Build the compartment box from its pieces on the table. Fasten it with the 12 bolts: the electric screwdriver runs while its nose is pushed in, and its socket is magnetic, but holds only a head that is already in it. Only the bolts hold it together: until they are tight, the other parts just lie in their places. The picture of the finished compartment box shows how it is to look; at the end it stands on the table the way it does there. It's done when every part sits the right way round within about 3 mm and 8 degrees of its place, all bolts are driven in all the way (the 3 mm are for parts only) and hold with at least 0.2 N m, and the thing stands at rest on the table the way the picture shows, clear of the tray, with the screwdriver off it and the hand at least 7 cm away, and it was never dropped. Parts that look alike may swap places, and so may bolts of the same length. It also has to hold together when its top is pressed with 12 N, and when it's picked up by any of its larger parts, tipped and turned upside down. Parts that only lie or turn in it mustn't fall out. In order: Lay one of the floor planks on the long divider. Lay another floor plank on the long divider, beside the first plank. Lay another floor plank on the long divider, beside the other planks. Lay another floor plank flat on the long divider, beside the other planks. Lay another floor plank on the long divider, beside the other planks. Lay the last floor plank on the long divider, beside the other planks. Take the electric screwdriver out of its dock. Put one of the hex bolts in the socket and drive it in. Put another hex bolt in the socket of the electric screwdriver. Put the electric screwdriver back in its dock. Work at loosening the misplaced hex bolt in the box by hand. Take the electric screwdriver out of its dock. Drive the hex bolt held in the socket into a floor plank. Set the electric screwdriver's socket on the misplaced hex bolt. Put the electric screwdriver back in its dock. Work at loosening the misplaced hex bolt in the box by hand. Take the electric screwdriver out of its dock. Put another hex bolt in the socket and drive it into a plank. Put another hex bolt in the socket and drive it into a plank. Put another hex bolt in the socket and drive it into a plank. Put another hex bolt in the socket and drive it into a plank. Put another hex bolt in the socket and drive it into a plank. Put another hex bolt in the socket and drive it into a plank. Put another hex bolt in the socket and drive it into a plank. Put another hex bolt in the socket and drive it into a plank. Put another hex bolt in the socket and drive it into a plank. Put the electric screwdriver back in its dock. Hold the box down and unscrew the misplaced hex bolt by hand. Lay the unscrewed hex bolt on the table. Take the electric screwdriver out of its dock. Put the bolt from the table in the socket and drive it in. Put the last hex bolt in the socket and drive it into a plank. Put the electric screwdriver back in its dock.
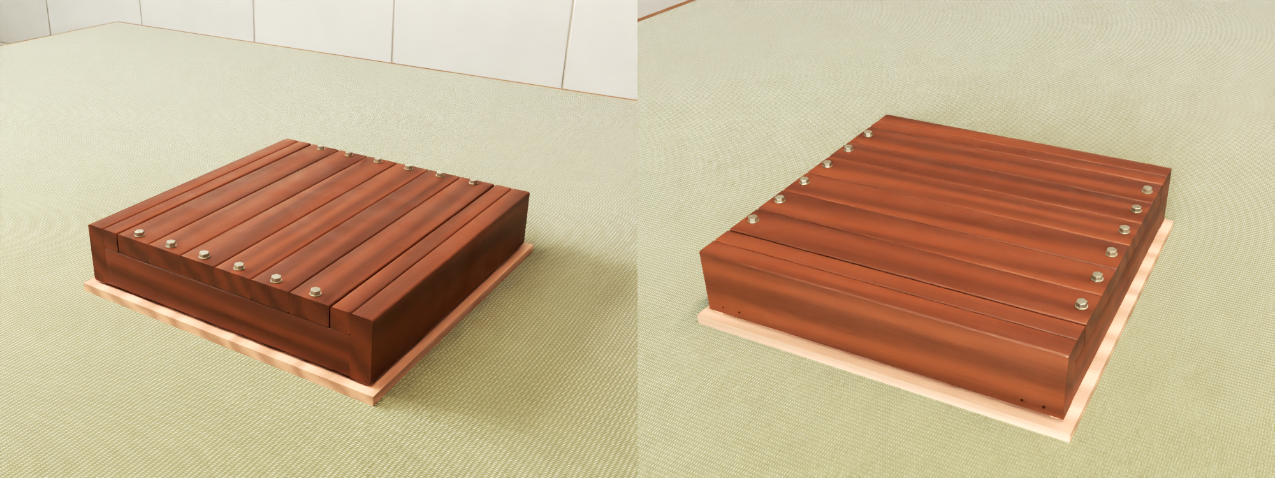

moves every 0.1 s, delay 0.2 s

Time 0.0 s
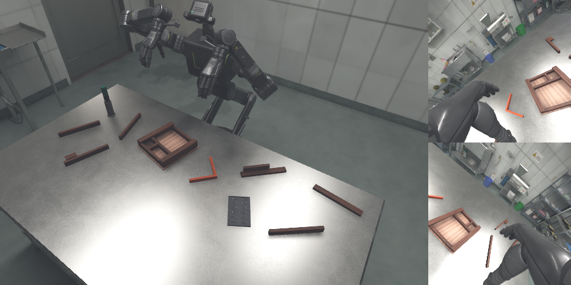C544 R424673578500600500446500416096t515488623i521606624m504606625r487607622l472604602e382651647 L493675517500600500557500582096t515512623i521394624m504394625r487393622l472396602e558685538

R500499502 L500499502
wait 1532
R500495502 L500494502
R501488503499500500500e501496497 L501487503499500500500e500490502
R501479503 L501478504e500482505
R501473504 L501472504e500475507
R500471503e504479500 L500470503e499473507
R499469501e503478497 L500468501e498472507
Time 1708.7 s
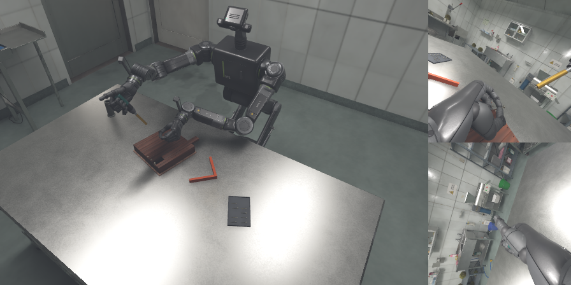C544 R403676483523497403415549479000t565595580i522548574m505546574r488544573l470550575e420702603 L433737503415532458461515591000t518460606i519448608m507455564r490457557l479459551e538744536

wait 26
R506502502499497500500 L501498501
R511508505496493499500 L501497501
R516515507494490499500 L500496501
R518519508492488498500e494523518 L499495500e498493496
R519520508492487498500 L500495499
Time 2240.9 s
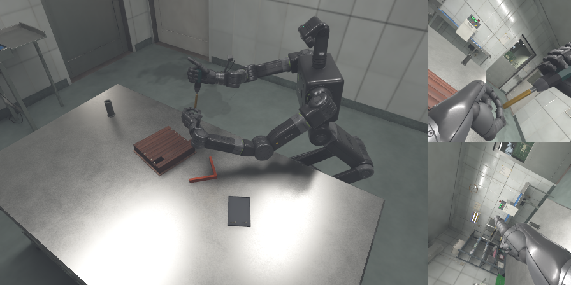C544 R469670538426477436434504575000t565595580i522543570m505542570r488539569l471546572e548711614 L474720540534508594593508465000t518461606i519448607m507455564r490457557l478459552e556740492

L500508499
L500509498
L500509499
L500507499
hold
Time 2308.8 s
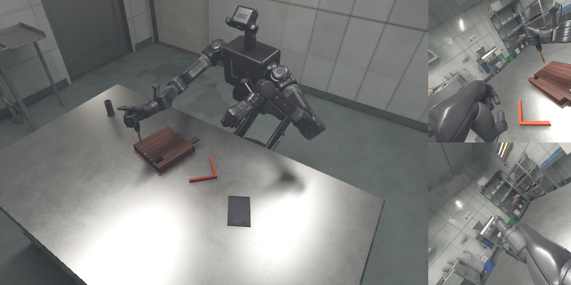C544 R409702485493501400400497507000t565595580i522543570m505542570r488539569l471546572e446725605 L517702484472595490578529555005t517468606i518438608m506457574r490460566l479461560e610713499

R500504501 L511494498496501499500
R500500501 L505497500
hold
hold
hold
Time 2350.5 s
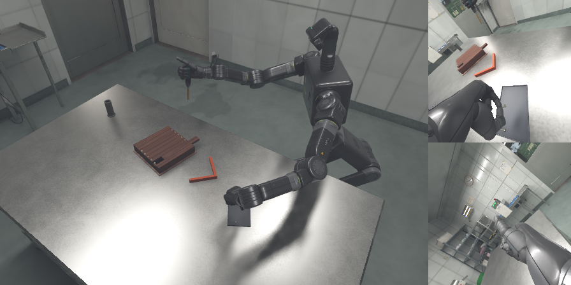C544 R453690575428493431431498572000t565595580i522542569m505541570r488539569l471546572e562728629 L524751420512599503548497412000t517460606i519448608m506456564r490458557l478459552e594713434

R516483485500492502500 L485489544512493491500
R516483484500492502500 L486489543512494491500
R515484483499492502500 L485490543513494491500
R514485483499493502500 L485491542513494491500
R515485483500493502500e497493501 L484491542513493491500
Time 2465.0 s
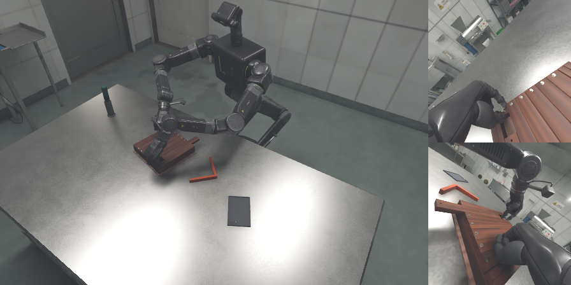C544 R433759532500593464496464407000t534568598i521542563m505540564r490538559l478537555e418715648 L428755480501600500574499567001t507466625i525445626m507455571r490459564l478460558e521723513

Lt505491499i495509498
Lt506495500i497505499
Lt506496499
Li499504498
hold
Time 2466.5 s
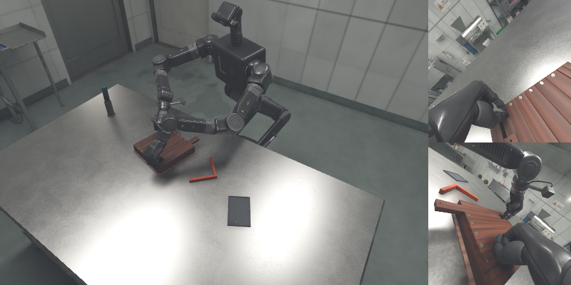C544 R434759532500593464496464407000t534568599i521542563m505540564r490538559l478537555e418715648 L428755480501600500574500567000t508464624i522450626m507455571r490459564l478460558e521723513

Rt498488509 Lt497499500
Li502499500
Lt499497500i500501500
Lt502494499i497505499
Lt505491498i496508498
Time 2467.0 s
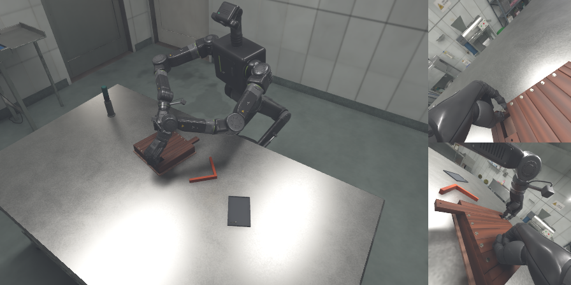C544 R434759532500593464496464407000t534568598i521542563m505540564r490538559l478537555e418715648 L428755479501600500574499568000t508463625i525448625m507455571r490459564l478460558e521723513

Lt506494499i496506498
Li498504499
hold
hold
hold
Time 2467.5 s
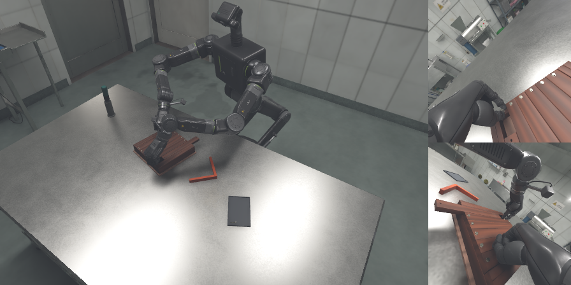C544 R434759532500593464496464407000t534568598i521542563m505540564r490538559l478537555e418715648 L428755480501600500574499567000t510462625i522449626m507455571r490459564l478460558e521723513

Lt504494499
hold
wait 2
Lt503492498i499506498
Lt499495498i500503498
Lt495499499i503498500
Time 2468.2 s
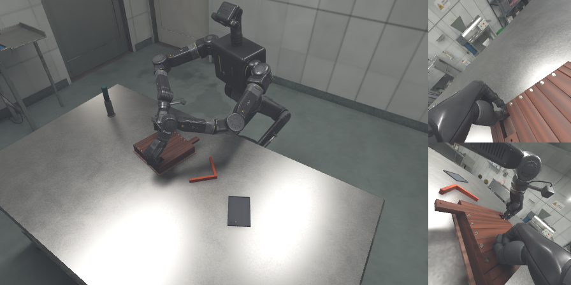C544 R434759532500593464496464407000t534568598i521542563m505540564r490538559l478537555e418715648 L428755480501600500574499567000t511462625i522449626m507455571r490459564l478460558e521723513

Lt495501499i504497500
Lt499503500i502494500
Lt502505500i498492500
Lt505506500i495491500
Lt506505500i493494501
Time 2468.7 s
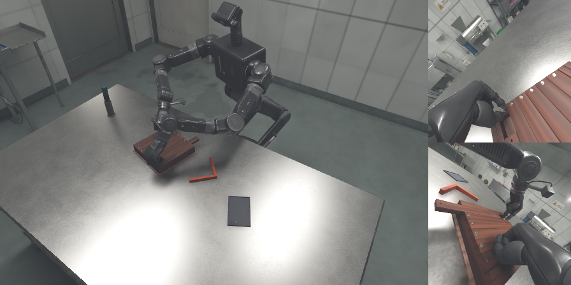C544 R434759532500593464496464407000t534568598i521542563m505540564r490538559l478537555e418715648 L428755479501600500574499568000t508463624i524450625m507455571r490459564l478460558e521723513

Lt500499500i500501500
Lt502499500i498498500m500501502r500501501l500501501
Rt498488510 Lt502499500i497497500m500501503r500500502l500501502
Lr500501502
Lt502502500i498498500
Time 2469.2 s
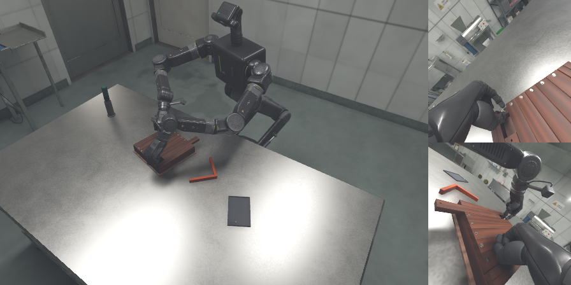C544 R434759532500593464496464407000t534568598i521542563m505540564r490538559l478537555e418715648 L428755479501600500574499567002t513466624i519442626m507456573r490459564l478460558e521723513

hold
hold
hold
hold
hold
hold
Rt498488509
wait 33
Lt500497500i500503500
Lt500494500i501506500
Rt499488510
Lt500495500i501506500
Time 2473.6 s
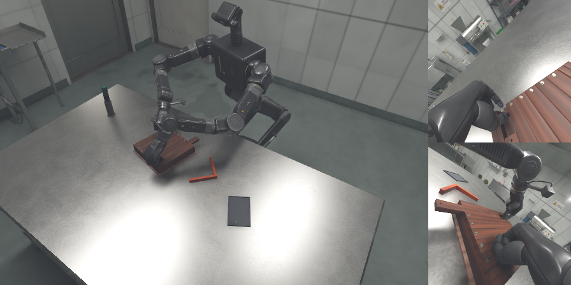C544 R434759532500593464496464407000t534568598i521542563m505540564r490538559l478537555e418715648 L428755479501600500574499567003t515467625i516441626m507456574r490460566l478461560e521723513

Lt500498499
Lt500494498i500505498m500500499r500500499l501500499
Lt501492497i501507496m500500497r500500497l501500497
hold
Lt501490498i502508498m500500497r500500497l500500497
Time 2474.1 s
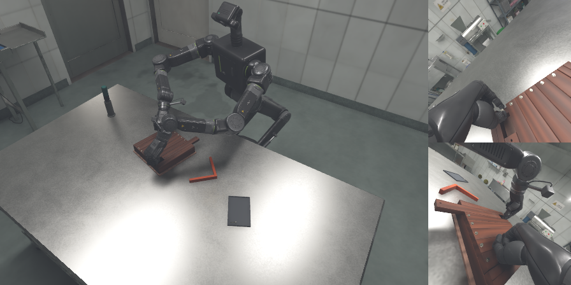C544 R433759532500593464496464407000t534568599i521542563m505540564r490538559l478537555e418715648 L428755480501600500574499567000t515464625i516446626m507456574r490460565l479461559e521723513

Li501508498m500500497r500500497
Rt498488509 Lm500500497r500500497l500500498
Lm500500497r500500497l500499498
Lm500500497l500499498
Lm500500497r500499498l500499498
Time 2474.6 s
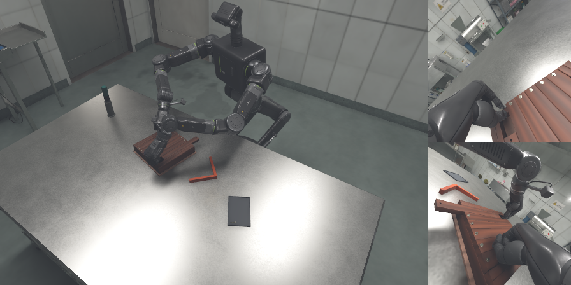C544 R433759532500593464496464407000t534568598i521542563m505540564r490538559l478537555e418715648 L428755480501600500574499567000t515463625i516447626m507456569r490460561l479461555e521723513

Lm500500497
Ll500499499
Lr499499499
hold
Lr500499499
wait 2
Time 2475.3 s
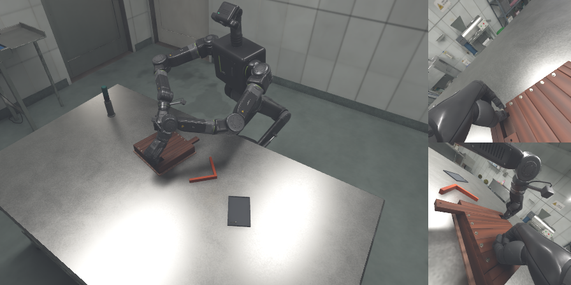C544 R433759532500593464496464407000t534568598i521542563m505540564r490538559l478537555e418715648 L428755479501600500574499567000t515463625i516447626m507456564r490459558l478459552e521723513

hold
Li501507498
Li501508497
Lt501498499i501502499m500500501r500500501l500500501
Lt500505500i501496500m500500502r500501502l500500502
Lt498504500m500500503r500501503l500501502
Lt495502500i504498500m500500503l501501502
Lt492498500i506501500m500500503r500500502
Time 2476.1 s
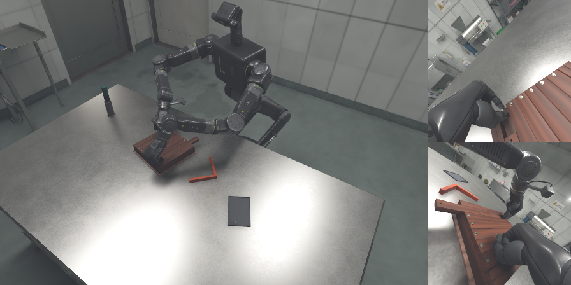C544 R433759532500593464496464407000t534568598i521542563m505540564r490538559l478537555e418715648 L428755479501600500574500567000t515465625i517445626m507456565r490458558l478459553e521723513

Rt498488510 Lt492496500i507504500l500500502
Lt496494500i505505500r500500502
Lt501493500i500506499m500500501l500500501
Lt504491499i496508498
Lt506491498i495509497m500500501
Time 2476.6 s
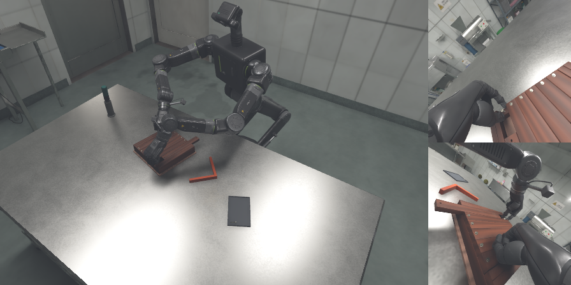C544 R433759532500593464495464407000t534568598i521542563m505540564r490538559l478537555e418715648 L428755479501600500574500568000t508464626i525446626m507456569r490459562l478460556e521723513

Lt507495499i497505499m500500501l500500501
Lr500500501
Li499505498
hold
Lt505493498i498505498
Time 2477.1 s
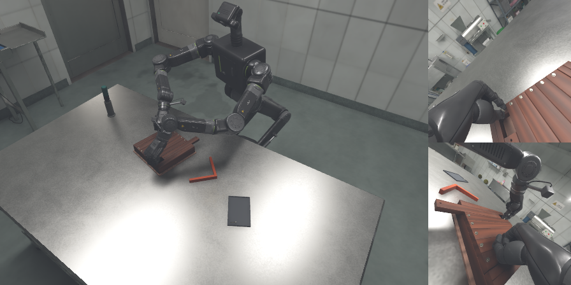C544 R433759532500593464496464407000t534568598i521542563m505540564r490538559l478537555e418715648 L428755480501600500574499567000t511462626i521449626m507456571r490459563l478460557e521723513

Lm500500501
Lt506493498
hold
hold
Lt499501499i500499499
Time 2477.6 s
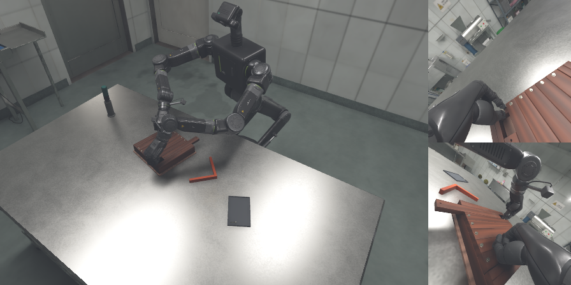C544 R433759532500593464496464407000t534568598i521542563m505540564r490538559l478537555e418715648 L428755479501600500574499567000t512462626i519448626m507456571r490459563l478460557e521723513

Lt498503499i501496499
Lt497503500i502496500
Lt497501500i503498500
Lt496499500i504501500
Lt495497500i504503500
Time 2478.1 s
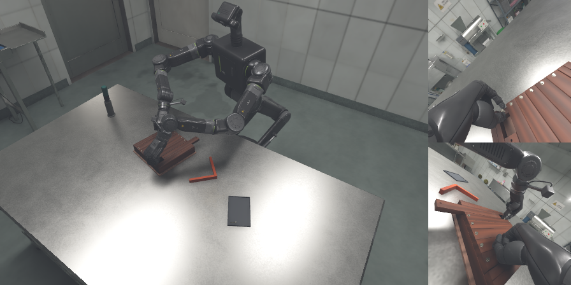C544 R433759532500593464496464407000t534568598i521542563m505540564r490538559l478537555e418715648 L428755479501600500574500567000t511465625i520444625m507456571r490459563l478460557e521723513

Lt496497500i504503500
Lt499495500i500504500
Lt503492499i497507499
Lt505490498i495509497
Lt507494499i496506498
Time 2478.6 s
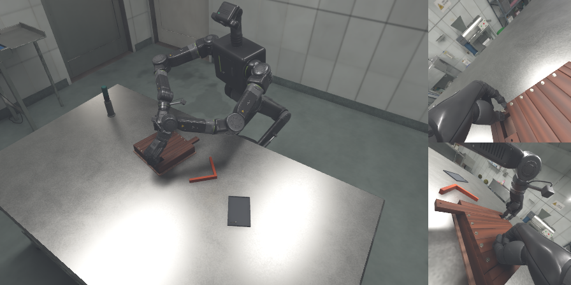C544 R433759532500593464496464407000t534568598i521542563m505540564r490538559l478537555e418715648 L428755479501600500574499568000t508464626i526446626m507456571r490459563l478460557e521723513

hold
Li499504499
hold
hold
hold
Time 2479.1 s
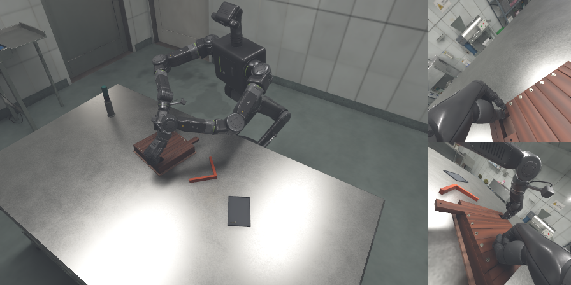C544 R433759532500593464496464407000t534568598i521542563m505540564r490538559l478537555e418715648 L428755480501600500574499567000t511462626i521448626m507456571r490459563l478460557e521723513

Li499505498
hold
hold
Lt503492498i499507498
Lt500495498i501503498
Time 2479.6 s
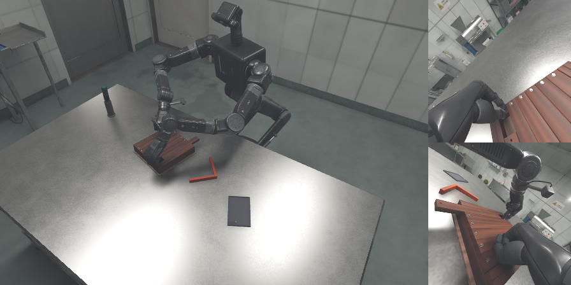C544 R433759532500593464496464407000t534568598i521542563m505540564r490538559l478537555e418715648 L428755480501600500574499567000t511462626i521449626m507456571r490459563l478460557e521723513

Lt496500499i503499499
Rt497488509 Lt496502500i504497500
Lt498503500i501496500
Lt502504500i497495501
Lt505505499i494495500
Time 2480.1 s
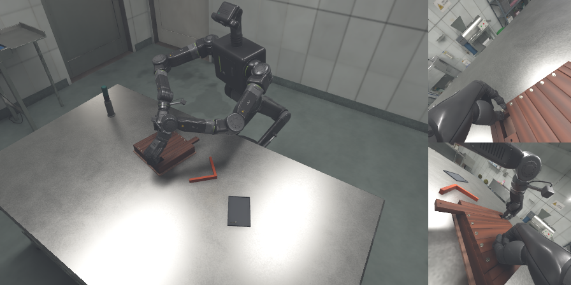C544 R433759532500593464496464407000t534568598i521542563m505540564r490538559l478537555e418715648 L428755479501600500574499567000t508462625i524448625m507456571r490459563l478460557e521723513

Lt506504500i494497500
Lt500499500i501500500
Lt502499499i498498500m500500502r500500502l500501501
Lm500500503r500501503l501501502
Rt498489510 Lt503499499i497500500
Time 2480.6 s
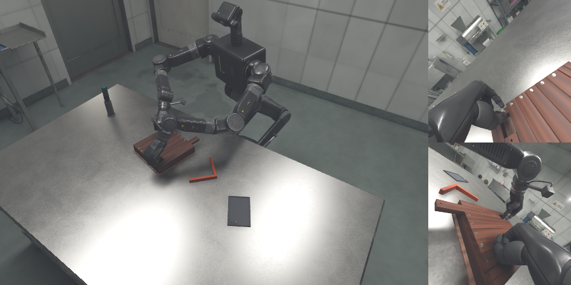C544 R434759532500593464496464407000t534568598i521542563m505540564r490538559l478537555e418715648 L428755479501600500574499567003t513467625i519442625m507456571r490459563l478460557e521723513

Lt501502500i498498500
hold
hold
hold
Li500499500
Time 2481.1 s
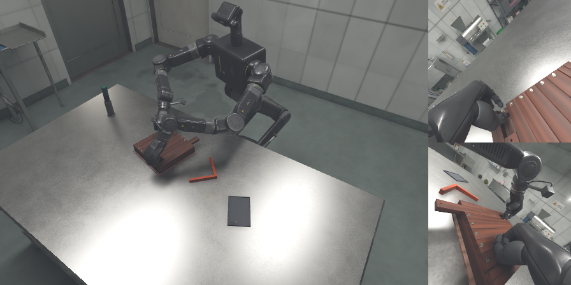C544 R434759532500593464496464407000t534568599i521542563m505540564r490538559l478537555e418715648 L428755480501600500574499567004t515467624i516440625m507456574r490460566l479461559e521723513

Rt498488509
hold
hold
hold
hold
hold
hold
hold
hold
hold
hold
hold
hold
Rt499488509
hold
hold
hold
hold
hold
hold
hold
Rt498488510
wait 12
Lt500496500i500504500
Lt500495500
Lt500495500i500505500
Lt501500500i500505500
Rt498487510 Li501505500
Lt500501500i501505500
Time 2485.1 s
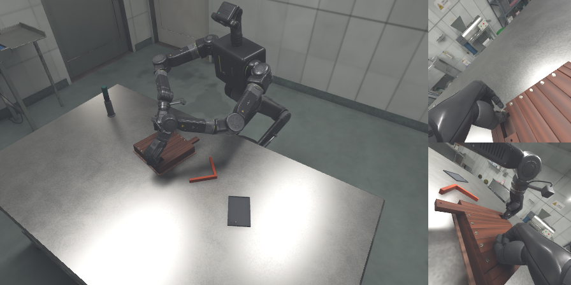C544 R433759532500593464496464407000t534568598i521543563m505540564r490538559l478537555e418715648 L428755480501600500574499567000t515464625i516443626m507456574r490460566l479461559e521723513

Lt500494498i501504498m500500499r500500499
Lt501490498i501507497m500500497r500500497l500500497
hold
Li501507498m500500497r500500497
Li501507497m500500497r500500497l500500498
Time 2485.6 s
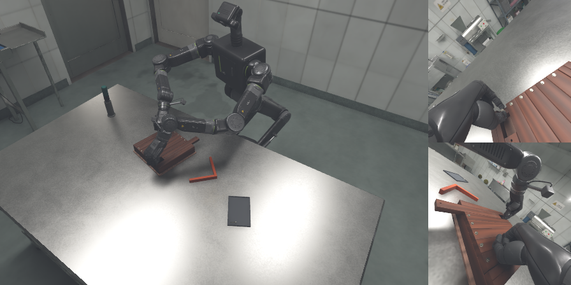C544 R433759532500593464496464407000t534568598i521543563m505540564r490538559l478537555e418715648 L428755479501600500574499567000t515464624i517446626m507456573r490460565l479461559e521723513

Lm500500497r500500497l500500498
Lm500500497r500500497l500499498
Li501507498m500500497l500499498
Lm500500497r499499498l500499498
Lm500500497l500499498
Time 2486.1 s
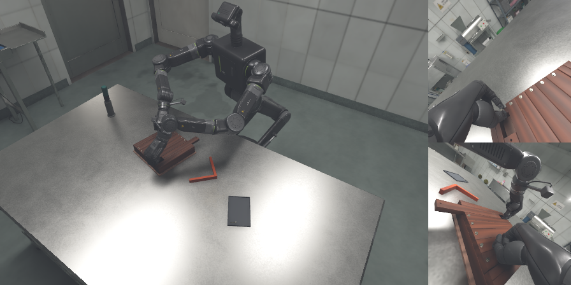C544 R433759532500593464496464407000t534568598i521543563m505540564r490538559l478537555e418715648 L428755479501600500574499567000t515463625i516446625m507456568r491460560l479460555e521723513

Lt500492497
Lr500499499
hold
Lr500498499
hold
